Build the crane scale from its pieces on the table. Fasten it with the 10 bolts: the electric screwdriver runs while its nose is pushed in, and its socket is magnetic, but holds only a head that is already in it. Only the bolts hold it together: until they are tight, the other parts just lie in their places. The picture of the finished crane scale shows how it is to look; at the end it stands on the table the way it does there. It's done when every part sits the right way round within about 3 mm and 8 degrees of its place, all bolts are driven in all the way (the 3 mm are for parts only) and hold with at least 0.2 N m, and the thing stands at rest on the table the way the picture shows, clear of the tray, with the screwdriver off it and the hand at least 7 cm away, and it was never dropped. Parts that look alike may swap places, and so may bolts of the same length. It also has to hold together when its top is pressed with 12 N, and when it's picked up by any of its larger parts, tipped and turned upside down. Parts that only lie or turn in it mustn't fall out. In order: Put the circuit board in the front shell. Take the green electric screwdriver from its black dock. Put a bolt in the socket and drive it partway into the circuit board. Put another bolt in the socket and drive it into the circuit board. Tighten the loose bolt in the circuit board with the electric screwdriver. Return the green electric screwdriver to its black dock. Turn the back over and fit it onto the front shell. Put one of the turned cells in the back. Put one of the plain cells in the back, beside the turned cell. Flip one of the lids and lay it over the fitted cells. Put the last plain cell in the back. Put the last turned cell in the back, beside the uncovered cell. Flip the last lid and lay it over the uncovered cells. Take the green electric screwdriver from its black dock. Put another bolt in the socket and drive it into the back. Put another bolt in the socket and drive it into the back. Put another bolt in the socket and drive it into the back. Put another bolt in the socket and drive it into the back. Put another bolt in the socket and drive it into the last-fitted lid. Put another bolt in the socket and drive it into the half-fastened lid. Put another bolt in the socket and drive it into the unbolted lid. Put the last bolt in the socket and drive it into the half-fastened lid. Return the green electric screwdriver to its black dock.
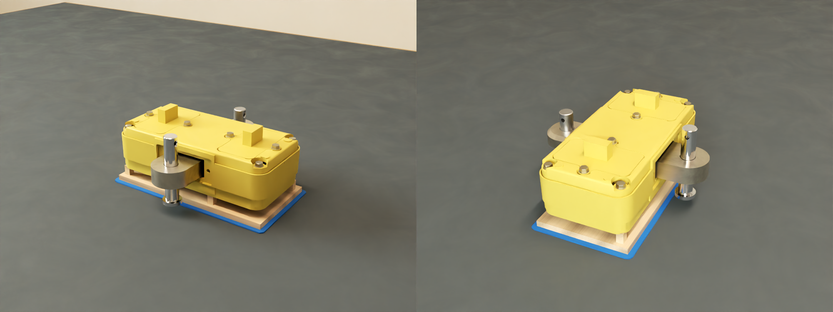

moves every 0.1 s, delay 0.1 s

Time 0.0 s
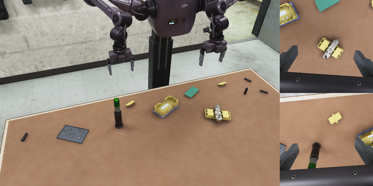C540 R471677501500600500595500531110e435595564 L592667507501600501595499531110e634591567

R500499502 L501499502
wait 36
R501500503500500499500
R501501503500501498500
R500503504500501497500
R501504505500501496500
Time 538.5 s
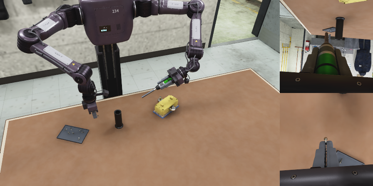C540 R437727467506600502532500405002e371620484 L523700499414543473531500405029e578623586

R541490530501500495500
R542492527501500495500
R544494523502501495500
R547495518502501495500
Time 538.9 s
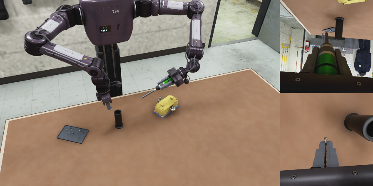C540 R455723480513599504532500405002e380622482 L523701499414543473531500405029e578623586

R549496513502500495500e536504496
R548499511501500495500
R545499509501500495500
R539498508501500496500
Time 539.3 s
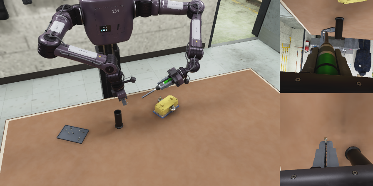C540 R477722486519598507531501405002e395624480 L524701499414543472531500405029e578623586

R532496507501500497500
R520494505500500498500
R510494503
R503496501
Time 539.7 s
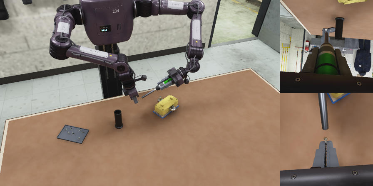C540 R492721489523597508531501405002e405626481 L524701499414543473531500405029e578623586

hold
hold
hold
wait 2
R499499501
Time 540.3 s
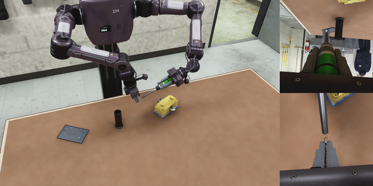C540 R493720489524597508531500405002e406626481 L523701499414543473531500405029e578623586

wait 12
L498499501
L497501500
L495503500
L494505500
L495505500
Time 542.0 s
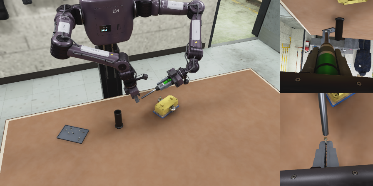C540 R493720489524597508531500405002e406626481 L523702498414543473531500405029e578623585

L497502500
hold
hold
hold
L499499501
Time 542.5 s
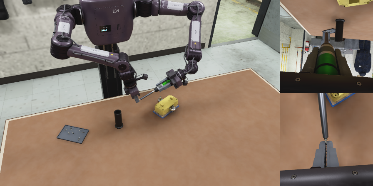C540 R493720489524597508531500405002e406626481 L522704498414543472531500405029e578624584

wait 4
L497499501
L496500500
L495501499
L494501499
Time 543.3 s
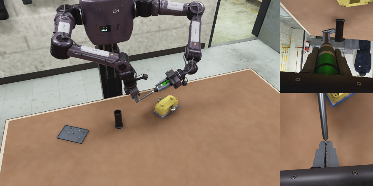C540 R493720489524597508531500405002e406626481 L521704498414543473531500405029e578624584

L493501499
L492501500
L493501500
hold
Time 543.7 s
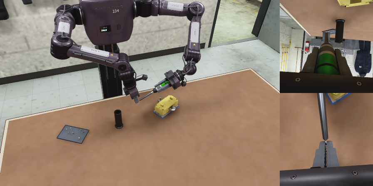C540 R492720489523597508531500405002e406626481 L519705498414543473531500405029e578625583

hold
hold
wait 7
R502497502500500499514
R502497502500500499507 L498499501
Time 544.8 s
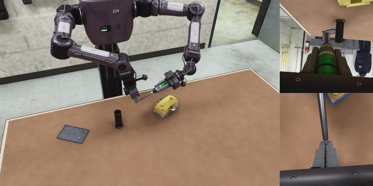C540 R492721489522597508531500405002e406626481 L519705497414543473531500405029e578625583

L500497502
R502497502 L500497502
L501497502
hold
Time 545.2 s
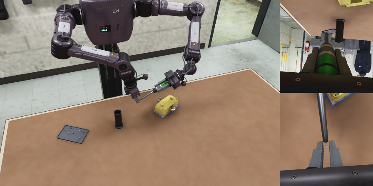C540 R493720489523597508531500405007e407626481 L520704498414543473531500405029e578625583

L500498501
hold
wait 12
L503496502
L508493504
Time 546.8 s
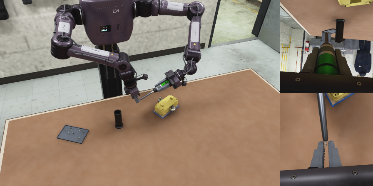C540 R493720489523597508531500405008e407626481 L520704498414543473531500405029e578625583

L509490503502500495500
R498499501500501499500 L506487500504500488500
R492500499502510500500 L499484495506500479500
R484501496504521502500 L492483492509501472500
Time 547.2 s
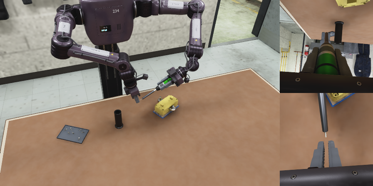C540 R493720489524597508531500405008e406626481 L524701499418551474531501405029e578621586

R476501495506529503500 L490484491510501469500e495473469
R472502494506535503500 L491486491510500469500
R471502493507537503500 L493489491510500468500
R472502493507538503500 L494491490510500468500
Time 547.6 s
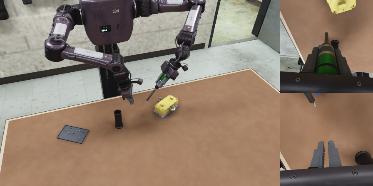C540 R484721487523597506489508401008e397629481 L521695495449584484531501405029e576611576

R471502493507538504500 L494495491509500471500e467469439
R471501494507537504500 L494498492508500474500
R471501494506537503500 L496503495505500483500
R472502494506538503500e479503504 L497508499502500493500
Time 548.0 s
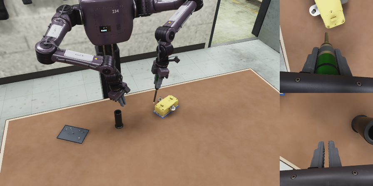C540 R471722483520598504437516424008e386633482 L519693491490600498530501405029e564598551

R473502493506538503500 L500508502
R474502492506538503500
R474503491506538503500 L500499501
R474504490505538502500 L499499501500500499500
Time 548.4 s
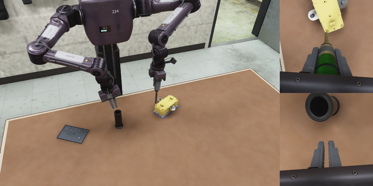C540 R459723479518598502405517473008e376635484 L519696490496600499530501405029e561598547

R473504489505538502500
R472503489505538502500
R473503489504538502500 L499498501
R474503489504538502500
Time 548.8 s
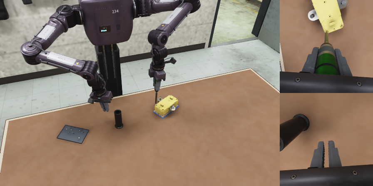C540 R447725474515599500406514532008e367637488 L519696490497600500530500405029e561598547

R473503490504538502500e486499507
R473503489503538501500
R473503490503538501500
R474503490503538501500
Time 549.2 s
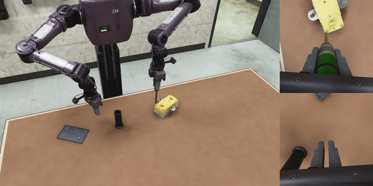C540 R436726469512599498439509579008e360637492 L519696490497600499530500405029e561598546

R475502489503538501500
R474503490503538500500
R474503489502539500500
R473504490502539500500
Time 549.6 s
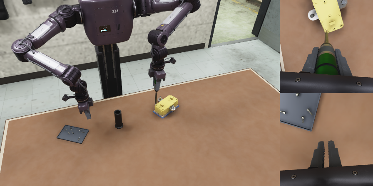C540 R424728464510599497493504600008e353638496 L519696490497600500530500405029e561598546

R474503489501538500500e492498505
R475503489501538500500
R475502489501538500500
R474502491502538500500
